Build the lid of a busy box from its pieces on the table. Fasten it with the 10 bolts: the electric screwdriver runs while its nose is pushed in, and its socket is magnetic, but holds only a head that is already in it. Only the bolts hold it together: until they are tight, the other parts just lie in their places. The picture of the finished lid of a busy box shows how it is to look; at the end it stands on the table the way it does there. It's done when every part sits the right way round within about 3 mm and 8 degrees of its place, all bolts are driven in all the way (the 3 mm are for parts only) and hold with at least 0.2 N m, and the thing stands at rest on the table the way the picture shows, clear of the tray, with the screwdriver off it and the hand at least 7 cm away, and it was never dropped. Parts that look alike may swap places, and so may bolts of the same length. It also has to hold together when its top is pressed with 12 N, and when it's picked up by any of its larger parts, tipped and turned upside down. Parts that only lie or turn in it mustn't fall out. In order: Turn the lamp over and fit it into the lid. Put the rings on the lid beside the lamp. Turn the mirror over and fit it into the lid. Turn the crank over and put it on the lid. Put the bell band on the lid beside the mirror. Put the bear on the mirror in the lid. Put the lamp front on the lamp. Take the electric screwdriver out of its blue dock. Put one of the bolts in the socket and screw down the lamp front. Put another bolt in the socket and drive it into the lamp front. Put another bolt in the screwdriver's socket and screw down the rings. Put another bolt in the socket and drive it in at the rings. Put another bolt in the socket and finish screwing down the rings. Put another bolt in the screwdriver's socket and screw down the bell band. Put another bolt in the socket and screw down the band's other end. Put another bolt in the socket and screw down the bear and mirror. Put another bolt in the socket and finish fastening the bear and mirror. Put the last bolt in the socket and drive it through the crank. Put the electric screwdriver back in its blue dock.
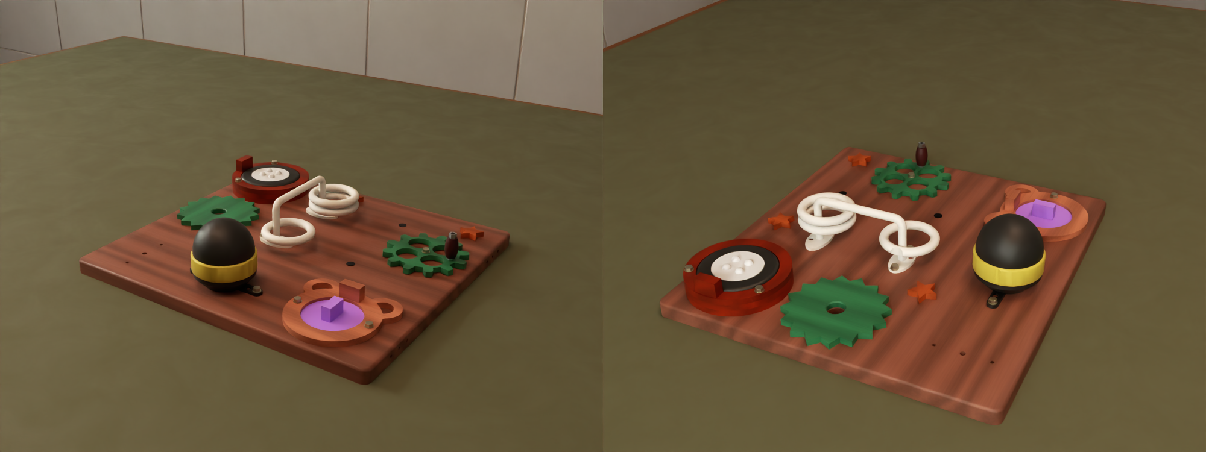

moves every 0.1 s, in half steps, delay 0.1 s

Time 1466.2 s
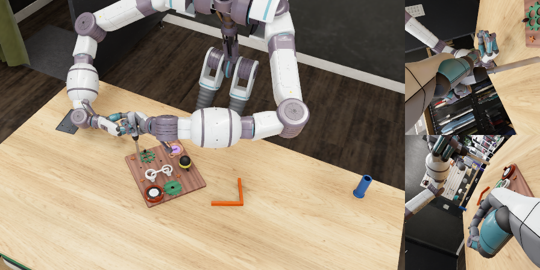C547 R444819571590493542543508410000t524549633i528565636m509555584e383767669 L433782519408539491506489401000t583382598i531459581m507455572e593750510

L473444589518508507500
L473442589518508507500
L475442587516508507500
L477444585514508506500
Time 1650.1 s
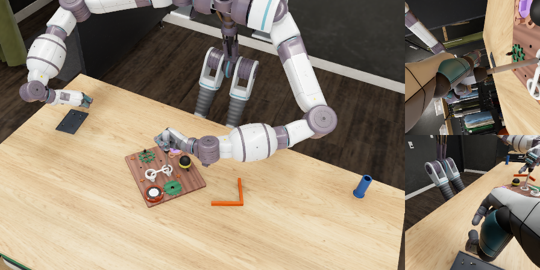C547 R377821596514585551599491488004t524541633i527575635m509555593e372734663 L465805516408533477528513405000t584382598i531458581m507455571e629771529

R473518517480470507500
R475524517480468503500
R477530515480468501500
R480536513478470499500
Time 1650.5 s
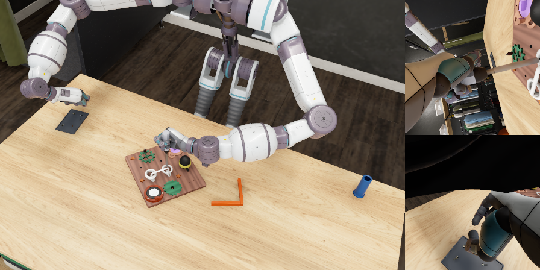C547 R372824598502591541600495508004t524541633i527575635m509555593e371733666 L465805516408533477528513405000t584382598i531458581m507455571e629771529

R480538511478470495500 L500500500500500500500
R482542511478468493500
R484544509480468493500
R486542508480472493500
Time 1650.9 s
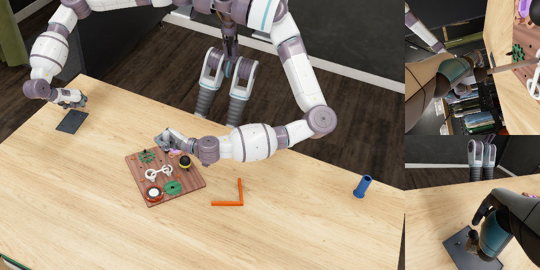C547 R367834600497597525594494533004t524541633i527575635m509555593e372735668 L465805516408532477528513405000t584382598i531458581m507455571e629772529

R488534508482476495500 L500498500
R490528508486480498500
R494520506490484498500
R496514504494490498500
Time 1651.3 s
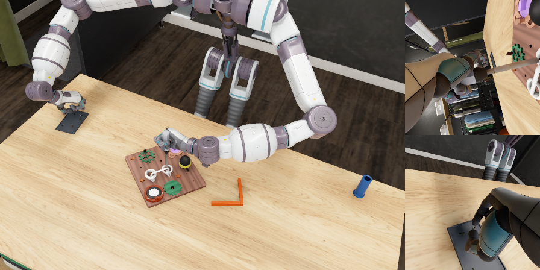C547 R365841601497599513587496549004t524541633i527575635m509555593e372736669 L465805516408532477528513405000t584382598i531458581m507455571e629772529

R498508502
hold
hold
hold
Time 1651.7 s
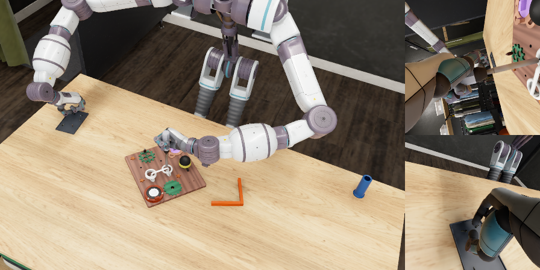C547 R364842601498599511586496551004t524541633i527575635m509555593e372736669 L465805516408532477528513405000t584382598i531458581m507455571e629772529

hold
hold
hold
hold
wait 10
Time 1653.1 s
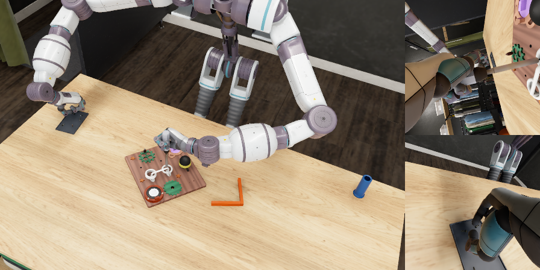C547 R364842601498599511586496551004t524541633i527575635m509555593e372736669 L465805516408532477528513405000t584382598i531458581m507455571e629772529

hold
hold
hold
hold
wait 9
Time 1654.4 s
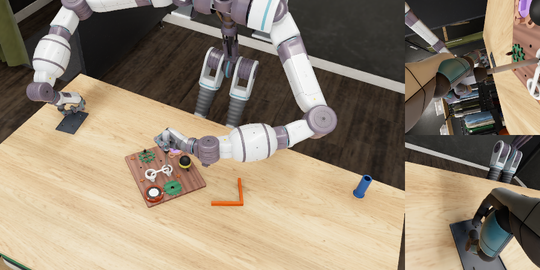C547 R364842601498599511586496551004t524541633i527575635m509555593e372736669 L465805516408532477528513405000t584382598i531458581m507455571e629772529

hold
hold
hold
hold
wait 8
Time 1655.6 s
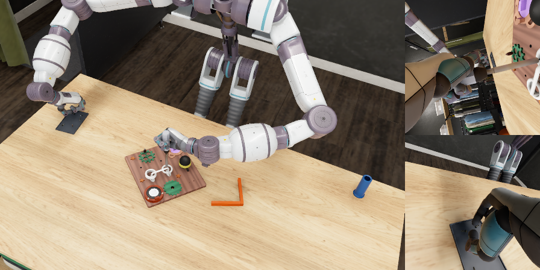C547 R364842601498599511586496551004t524541633i527575635m509555593e372736669 L465805516408532477528513405000t584382598i531458581m507455571e629772529

hold
hold
hold
hold
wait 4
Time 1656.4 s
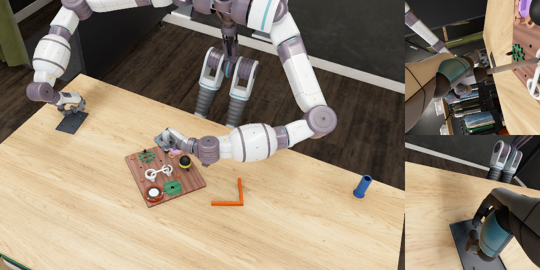C547 R364842601498599511586496551004t524541633i527575635m509555593e372736669 L465805516408532477528513405000t584382598i531458581m507455571e629772529

hold
hold
hold
hold
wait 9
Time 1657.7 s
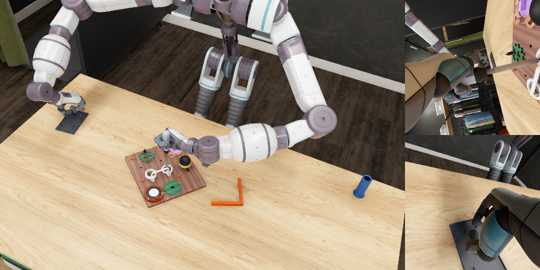C547 R364842601498599511586496551004t524541633i527575635m509555593e372736669 L465805516408532477528513405000t584382598i531458581m507455571e629772529

hold
hold
hold
hold
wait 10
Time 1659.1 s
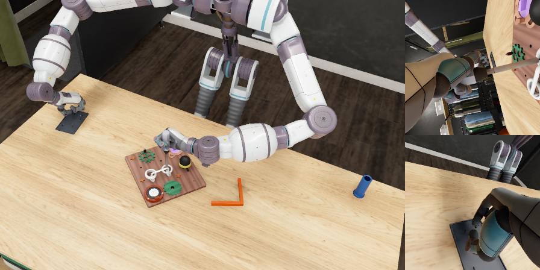C547 R364842601498599511586496551004t524541633i527575635m509555593e372736669 L465805516408532477528513405000t584382598i531458581m507455571e629772529

hold
hold
hold
hold
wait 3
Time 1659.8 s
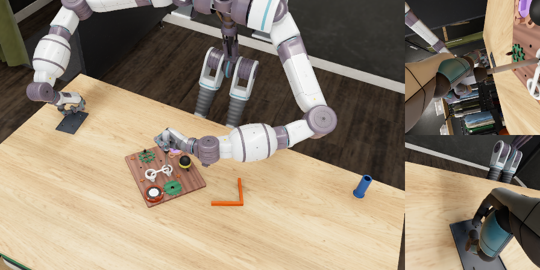C547 R364842601498599511586496551004t524541633i527575635m509555593e372736669 L465805516408532477528513405000t584382598i531458581m507455571e629772529

hold
hold
hold
hold
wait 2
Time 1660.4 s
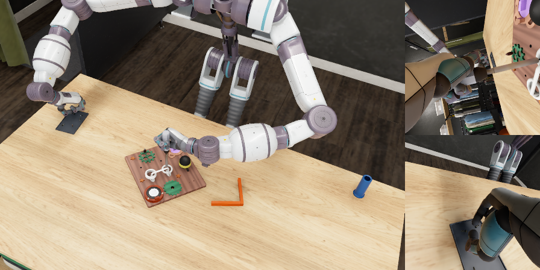C547 R364842601498599511586496551004t524541633i527575635m509555593e372736669 L465805516408532477528513405000t584382598i531458581m507455571e629772529

hold
hold
hold
hold
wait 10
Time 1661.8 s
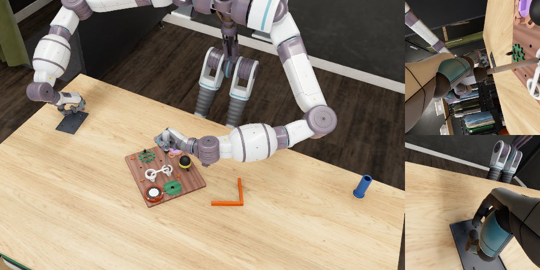C547 R364842601498599511586496551004t524541633i527575635m509555593e372736669 L465805516408532477528513405000t584382598i531458581m507455571e629772529

hold
hold
hold
hold
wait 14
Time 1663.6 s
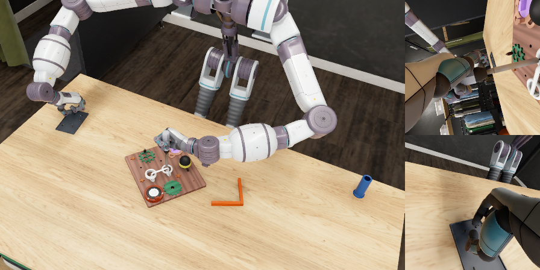C547 R364842601498599511586496551004t524541633i527575635m509555593e372736669 L465805516408532477528513405000t584382598i531458581m507455571e629772529

hold
hold
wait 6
R498502502498498500500 L500500500
R498506504500494498500 L500502498500500498500
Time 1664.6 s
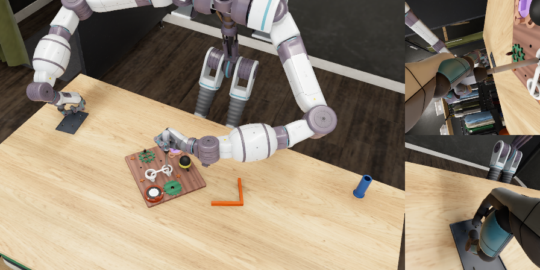C547 R364842601498599511586496551004t524541633i527575635m509555593e372736670 L465805516408532477528513405000t584382598i531458581m507455571e629772529

R494512510500490498500 L502506498
R492520514500484498500e500500490 L502512498
R489522516502484498500 L502516498500500498500
R494520510 L500514498
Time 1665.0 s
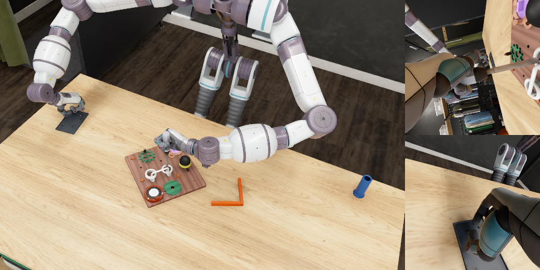C547 R363845604498599511581495558004t524541633i527575635m509555593e372737668 L465807516408532477528513405000t584382598i531458581m507455571e628772529

R498518504500496500500
R500514500 L500504500
R500510500
hold
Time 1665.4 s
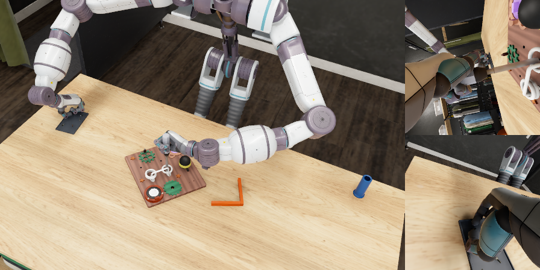C547 R362849604498599511579494561004t524541633i527575635m509555593e372738667 L465809516408533477528513405000t584382598i531458581m507455571e628773530

R500504502
L502500502
hold
hold
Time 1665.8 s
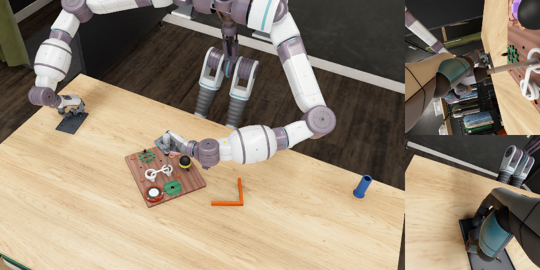C547 R362849604498599511579495561003t524542633i527575635m509555593e372738667 L465809516408533477528513405000t584382598i531458581m507456571e628773530

L498498500
Rt500499501
hold
hold
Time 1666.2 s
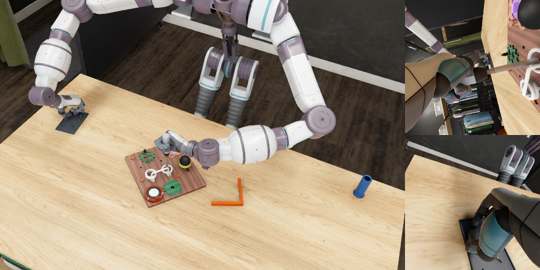C547 R362849605498599511579495561004t524541633i527575635m509555593e372738667 L465809516408533477528513405000t584382598i531458581m507456571e628773530

L500500500
hold
L500502500
Rt500499502
L500502500
hold
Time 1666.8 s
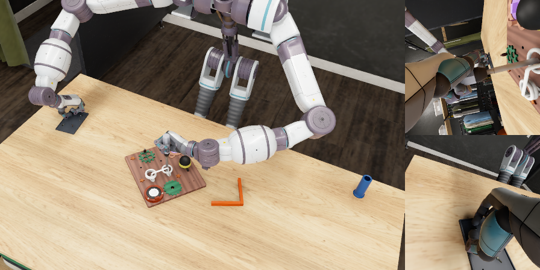C547 R362849605498599511579495561003t524541633i527575635m509555593e372738667 L465809516408533477528513405000t584382598i531458581m507456571e628773530

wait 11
Rt500501500i500498500
Rt500504500i500496500 L498502500
Ri500496500 L498504500
Rt500504500i500495500
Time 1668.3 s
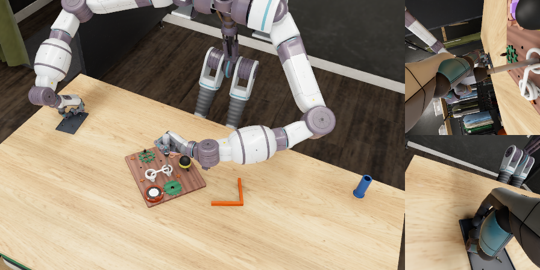C547 R362849605498599511579495561000t524544633i527572635m509555593e372738667 L465810516408533477528513405000t584382598i531458581m507456571e628774530

Ri501495500 L500504502
Rt500503500i501495500 L500506502
Ri500496500
Rt500503500 L500506500
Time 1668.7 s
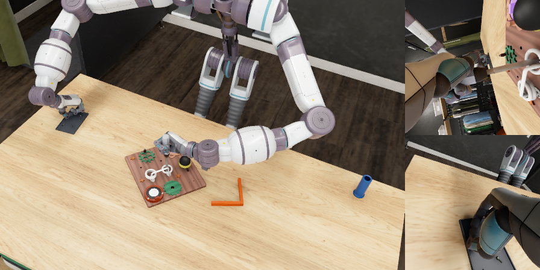C547 R362849605498599511579495561000t524548633i528566635m509555593e372738667 L465811516408533477528513405000t584382598i531458581m507455571e627774530

Rt500503500
Rt500503500i500499500
Rt501500500m500500499
Ri500498499m500499496
